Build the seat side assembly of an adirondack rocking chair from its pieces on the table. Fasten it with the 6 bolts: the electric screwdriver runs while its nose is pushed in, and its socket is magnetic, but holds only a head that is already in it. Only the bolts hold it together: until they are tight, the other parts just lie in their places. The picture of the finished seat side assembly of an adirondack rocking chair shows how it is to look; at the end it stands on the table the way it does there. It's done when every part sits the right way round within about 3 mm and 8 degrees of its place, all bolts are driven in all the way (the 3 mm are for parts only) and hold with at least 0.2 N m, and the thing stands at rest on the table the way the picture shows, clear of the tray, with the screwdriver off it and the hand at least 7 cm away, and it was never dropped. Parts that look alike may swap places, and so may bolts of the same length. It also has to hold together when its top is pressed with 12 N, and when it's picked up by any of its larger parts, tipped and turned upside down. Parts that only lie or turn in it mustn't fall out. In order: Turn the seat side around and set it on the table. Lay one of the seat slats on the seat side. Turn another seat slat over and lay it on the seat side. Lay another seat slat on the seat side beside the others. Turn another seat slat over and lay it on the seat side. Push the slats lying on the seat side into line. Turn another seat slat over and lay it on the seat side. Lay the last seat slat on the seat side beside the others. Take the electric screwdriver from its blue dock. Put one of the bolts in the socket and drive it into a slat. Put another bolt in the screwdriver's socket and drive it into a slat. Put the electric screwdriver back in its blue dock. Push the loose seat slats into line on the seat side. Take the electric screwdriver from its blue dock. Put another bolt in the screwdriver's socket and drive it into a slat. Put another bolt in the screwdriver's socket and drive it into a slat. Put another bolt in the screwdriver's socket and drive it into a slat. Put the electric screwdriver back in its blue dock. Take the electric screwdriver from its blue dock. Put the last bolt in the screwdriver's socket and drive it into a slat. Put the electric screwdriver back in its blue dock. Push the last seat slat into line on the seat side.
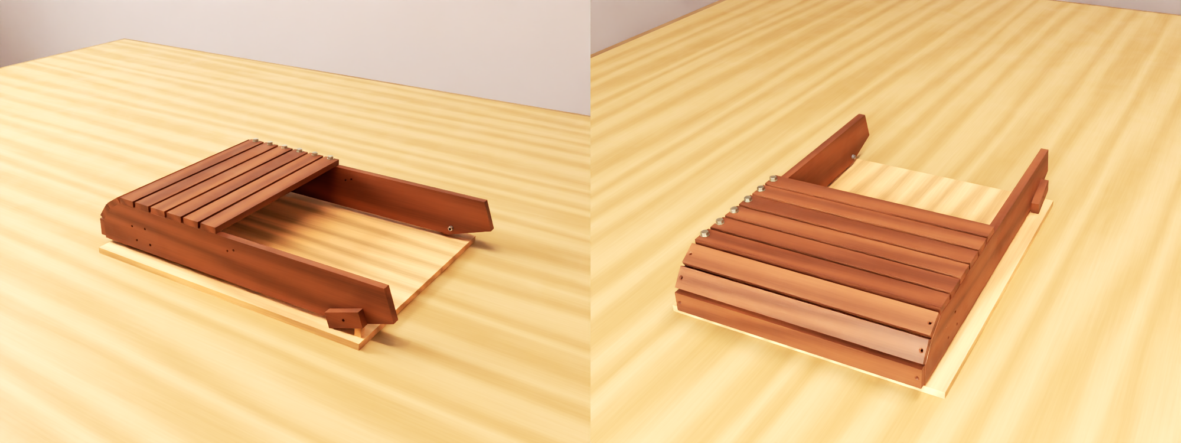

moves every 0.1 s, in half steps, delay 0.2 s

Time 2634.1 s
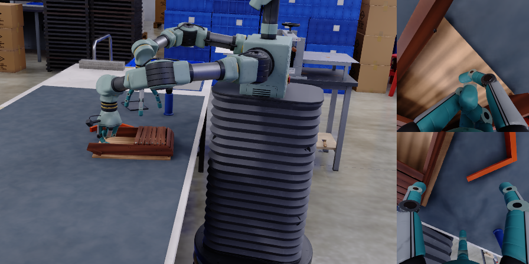C520 R447640704500600500496500600142t500418646i571541647m429541647e490568759 L422665650499600501402499522012t500500635i481511555m514514579e473583607

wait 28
R501496502
R501486504 L504518502
R503472507 L504514502
R504450515 L506508501
R508430519 L506502501
R511412527 L506488501
R515402534 L504474502
R520400540 L501454502t500513509
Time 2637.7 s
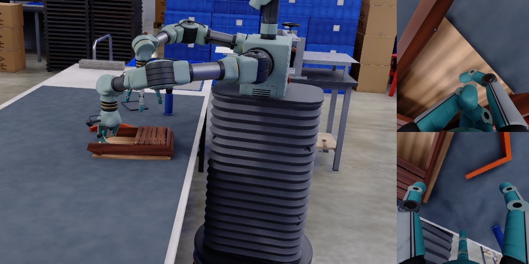C520 R447632706500600500496500600142t500418646i571541647m429541647e491562761 L422665650499600501403499522013t500502637i481511555m514514579e473582606

R525400544 L501434502t500511507
R528400547 L503414500t500497499
R528406544 L506404501t500487492
R523422538 L506400501t500484490
R516442526 L504400502t500489492
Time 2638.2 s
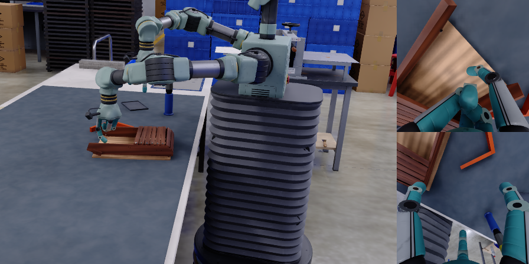C520 R451613714500600500496500600142t500418646i571541647m429541647e496548770 L422654650500600501403499522022t500515646i481511555m514514579e474575605

R508466517 L500402503
L498406501
L498406501
L501412502
L503426500
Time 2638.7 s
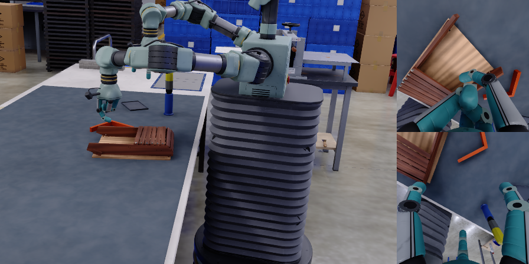C520 R453604718500600500496500600142t500418646i571541647m429541647e499544772 L422636650499600501403499522012t500501636i481511555m514514579e476565604

L504446499
hold
L503484500
hold
hold
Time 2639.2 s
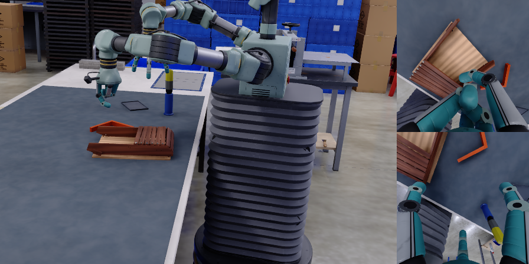C520 R453604718500600500496500600142t500418646i571541647m429541647e499544772 L422624650500600501403499522012t500501636i481511555m514514579e477560605

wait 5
Lt500500501i515489471m490485444
Lt500512508i504496483m502494455
Lt500536515i489507523m516505493
Lt500558514i508498572m501497542
Lt500562505i556470597m453470570
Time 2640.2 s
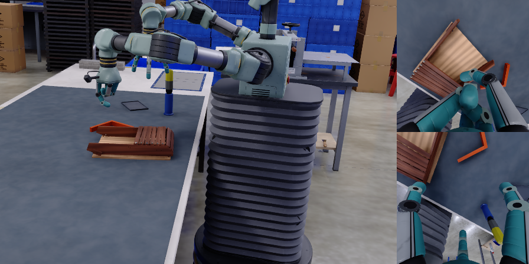C520 R453604718500600500496500600142t500418646i571541647m429541647e499544772 L422624650500600501403499522025t500513644i480512556m519517582e477560605

Lt500549496i591449583m413447555
Lm421454527
Lt500512496i556462505m443467499
Li528480493m474483493
hold
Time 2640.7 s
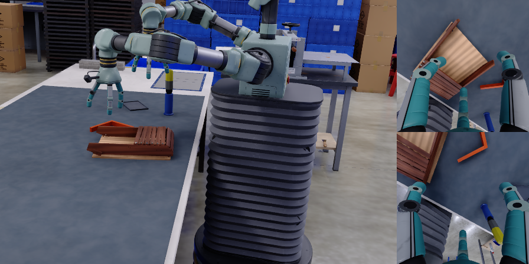C520 R453604718500600500496500600142t500418646i571541647m429541647e499544772 L422624650500600501403499522126t500581648i556470652m441467651e477560605

hold
hold
hold
Li501499500
hold
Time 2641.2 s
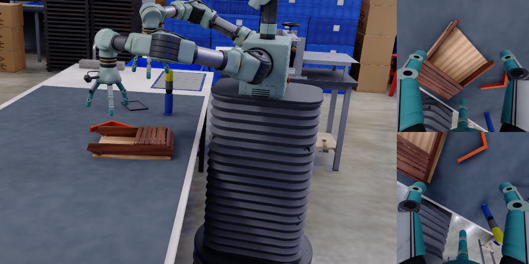C520 R453604718500600500496500600142t500418646i571541647m429541647e499544772 L422624650500600501403499522142t500582647i570460646m429459646e477560605

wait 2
L507496502500502500500
L515498503500506500500
L529496507500514500500
L547494511498526501500
L565492514498536501500
L582488516498546501500
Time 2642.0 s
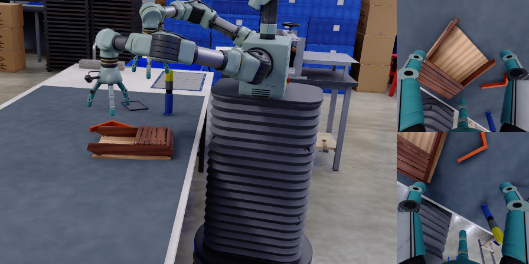C520 R453604718500600500496500600142t500418646i571541647m429541647e499544772 L424624651500600501404500526142t500582647i571459646m429459646e478560603

L592486515500552500500
L598486513499556498500
L601486513499558498500
L604486514499558498500
L599486515499556498500
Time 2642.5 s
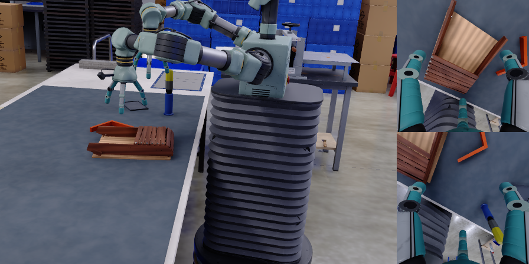C520 R453604718500600500496500600142t500418646i571541647m429541647e499544772 L440622653499600500417499556142t500582647i571459646m429459646e483558596

L592486515499550498500
L577490515499542498500
L560494513500532497500e507490497
L540498508500522497500
L522498505
